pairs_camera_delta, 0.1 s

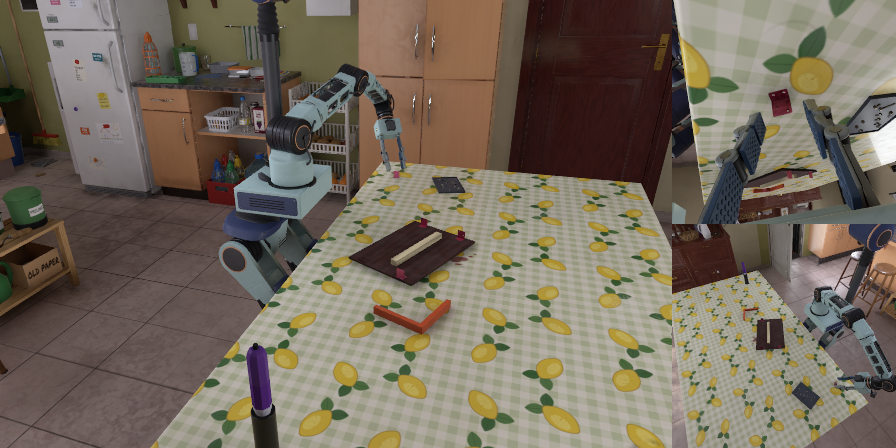R 231 -231 2030, 17 96 -22, 97 -12 21, 48. Base. Camera 726, -3 -90 -43

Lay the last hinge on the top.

position x=+1 y=+6 z=+3 rotation rx=+0.4 ry=+0.2 rz=-0.4 | base forward=+0 left=+0 turn_left=+0.0
